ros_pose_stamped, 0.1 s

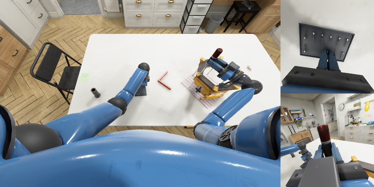R 530 -400 342, 76 65 1, 65 -76 0, 29. L 557 -23 15, 0 0 -100, 100 9 0, 9. Base. Head 0 64. Camera 91 0 826, 44 0 -90, 0 -100 0
right_pose: {position: {x: 0.5296, y: -0.3996, z: 0.3424}, orientation: {x: -0.660, y: -0.244, z: -0.666, w: 0.249}}
right_gripper: {position: 0.0294}
left_pose: {position: {x: 0.5573, y: -0.0228, z: 0.0150}, orientation: {x: -0.675, y: -0.737, z: 0.001, w: 0.001}}
left_gripper: {position: 0.0087}
base: {forward: 0.0000, left: 0.0000, turn_left: 0.000}
head: {pan: 0.001, tilt: 1.119}

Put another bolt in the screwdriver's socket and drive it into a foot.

right_pose: {position: {x: 0.5308, y: -0.4006, z: 0.3372}, orientation: {x: -0.662, y: -0.246, z: -0.664, w: 0.248}}
right_gripper: {position: 0.0000}
left_pose: {position: {x: 0.5576, y: -0.0221, z: 0.0147}, orientation: {x: -0.675, y: -0.738, z: 0.001, w: 0.003}}
left_gripper: {position: 0.0065}
base: {forward: 0.0000, left: 0.0002, turn_left: 0.000}
head: {pan: 0.004, tilt: 1.119}
